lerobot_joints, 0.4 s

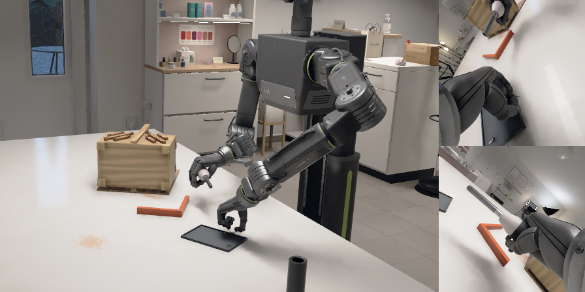R joints 5 9 -60 110 -50 -71 68, 425 38 66, 51 4 -86, 86 -4 50, 0, tips 13 38 102, 17 46 104, 5 28 98, -11 39 103, -23 40 91. L joints 76 65 -120 98 120 -21 -64, 428 268 8, 0 0 -100, -41 91 0, 5, tips 14 -26 91, 15 -53 92, 5 -36 62, -8 -33 56, -18 -33 50. Torso joints 729. Base. Camera 1152 1484 622, -47 -84 -26, -88 48 4
{"right_j1.pos": 4.9, "right_j2.pos": 8.7, "right_j3.pos": -59.6, "right_j4.pos": 109.8, "right_j5.pos": -50.4, "right_j6.pos": -70.8, "right_j7.pos": 67.9, "right_grip.pos": 0, "right_thumb_x.pos": 13.4, "right_thumb_y.pos": 38.1, "right_thumb_z.pos": 102.2, "right_index_x.pos": 17.3, "right_index_y.pos": 46.3, "right_index_z.pos": 104.3, "right_middle_x.pos": 4.7, "right_middle_y.pos": 27.8, "right_middle_z.pos": 97.5, "right_ring_x.pos": -10.5, "right_ring_y.pos": 39.1, "right_ring_z.pos": 102.6, "right_little_x.pos": -23.5, "right_little_y.pos": 40.1, "right_little_z.pos": 91.1, "left_j1.pos": 76.5, "left_j2.pos": 65.4, "left_j3.pos": -119.8, "left_j4.pos": 98.5, "left_j5.pos": 120.0, "left_j6.pos": -21.5, "left_j7.pos": -63.6, "left_grip.pos": 7, "left_thumb_x.pos": 14.3, "left_thumb_y.pos": -26.4, "left_thumb_z.pos": 90.6, "left_index_x.pos": 14.7, "left_index_y.pos": -52.5, "left_index_z.pos": 92.1, "left_middle_x.pos": 4.8, "left_middle_y.pos": -36.2, "left_middle_z.pos": 62.1, "left_ring_x.pos": -7.9, "left_ring_y.pos": -33.4, "left_ring_z.pos": 55.5, "left_little_x.pos": -18.2, "left_little_y.pos": -32.6, "left_little_z.pos": 50.1, "t1.pos": 729.0, "forward.pos": 0.0, "left.pos": 0.0, "turn_left.pos": 0.0}

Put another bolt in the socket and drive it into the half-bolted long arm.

{"right_j1.pos": 4.9, "right_j2.pos": 8.6, "right_j3.pos": -59.6, "right_j4.pos": 110.0, "right_j5.pos": -50.3, "right_j6.pos": -71.0, "right_j7.pos": 67.7, "right_grip.pos": 0, "right_thumb_x.pos": 11.6, "right_thumb_y.pos": 50.2, "right_thumb_z.pos": 97.1, "right_index_x.pos": 17.1, "right_index_y.pos": 37.0, "right_index_z.pos": 100.3, "right_middle_x.pos": 4.7, "right_middle_y.pos": 27.1, "right_middle_z.pos": 97.0, "right_ring_x.pos": -10.5, "right_ring_y.pos": 39.0, "right_ring_z.pos": 102.6, "right_little_x.pos": -23.3, "right_little_y.pos": 39.5, "right_little_z.pos": 90.6, "left_j1.pos": 74.6, "left_j2.pos": 64.7, "left_j3.pos": -118.9, "left_j4.pos": 97.3, "left_j5.pos": 120.9, "left_j6.pos": -20.8, "left_j7.pos": -65.1, "left_grip.pos": 7, "left_thumb_x.pos": 14.4, "left_thumb_y.pos": -26.7, "left_thumb_z.pos": 90.6, "left_index_x.pos": 14.3, "left_index_y.pos": -52.6, "left_index_z.pos": 92.0, "left_middle_x.pos": 4.7, "left_middle_y.pos": -36.2, "left_middle_z.pos": 62.2, "left_ring_x.pos": -8.0, "left_ring_y.pos": -33.4, "left_ring_z.pos": 55.6, "left_little_x.pos": -18.1, "left_little_y.pos": -32.6, "left_little_z.pos": 50.2, "t1.pos": 729.1, "forward.pos": 0.0, "left.pos": -0.2, "turn_left.pos": 0.0}
